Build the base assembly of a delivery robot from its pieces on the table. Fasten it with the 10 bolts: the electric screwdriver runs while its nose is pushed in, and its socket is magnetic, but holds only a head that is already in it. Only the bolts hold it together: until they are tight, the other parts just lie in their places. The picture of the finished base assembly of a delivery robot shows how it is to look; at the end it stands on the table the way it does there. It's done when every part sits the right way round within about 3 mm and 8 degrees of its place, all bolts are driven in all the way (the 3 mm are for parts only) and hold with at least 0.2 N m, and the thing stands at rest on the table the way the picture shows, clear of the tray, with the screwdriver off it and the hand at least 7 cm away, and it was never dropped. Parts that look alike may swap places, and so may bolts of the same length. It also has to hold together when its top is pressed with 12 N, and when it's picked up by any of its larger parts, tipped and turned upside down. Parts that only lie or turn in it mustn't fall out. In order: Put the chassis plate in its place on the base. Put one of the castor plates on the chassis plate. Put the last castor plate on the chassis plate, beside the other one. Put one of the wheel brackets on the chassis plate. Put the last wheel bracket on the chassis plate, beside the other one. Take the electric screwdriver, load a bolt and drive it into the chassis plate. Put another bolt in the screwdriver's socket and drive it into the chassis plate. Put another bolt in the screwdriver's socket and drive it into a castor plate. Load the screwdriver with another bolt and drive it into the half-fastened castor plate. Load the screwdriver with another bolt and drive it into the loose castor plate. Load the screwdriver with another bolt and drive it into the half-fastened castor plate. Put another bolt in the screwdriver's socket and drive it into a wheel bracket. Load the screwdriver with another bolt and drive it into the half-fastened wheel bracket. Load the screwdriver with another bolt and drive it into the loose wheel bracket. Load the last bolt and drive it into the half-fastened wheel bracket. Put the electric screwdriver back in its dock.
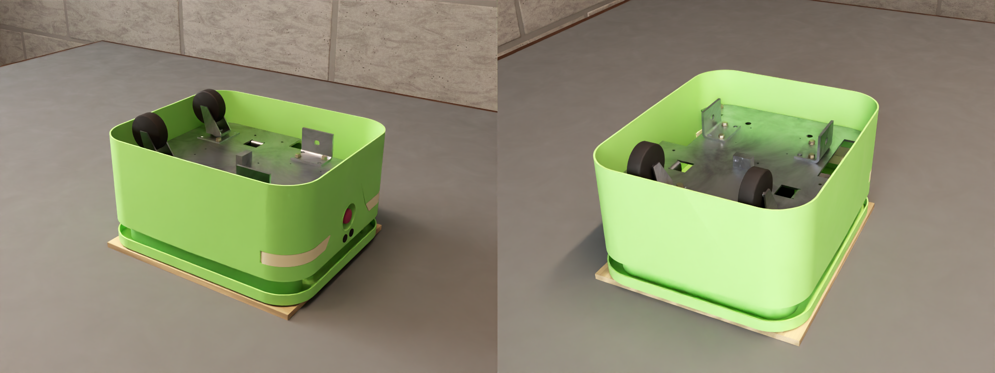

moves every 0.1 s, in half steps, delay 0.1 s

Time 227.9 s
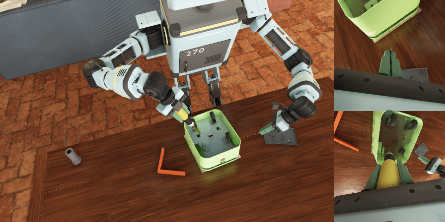C550 R495706402540592502566470569036e407669438 L576753408432573498532531590002e632718484

R605500499499500492500 L471488488539456510500
R604498497499500492500 L473488490530466509500
R602498498499500492500e574496463 L479490492521476508500
R602498498499500492500 L488494496512486504500
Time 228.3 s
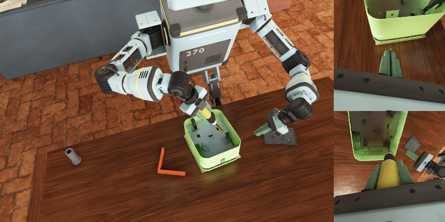C550 R519706402545589502564466569036e422669428 L570751406427569496500505600002e629719482

R599498499 L496498499
R584502500499500496500
R567512499e554500486
R544520498
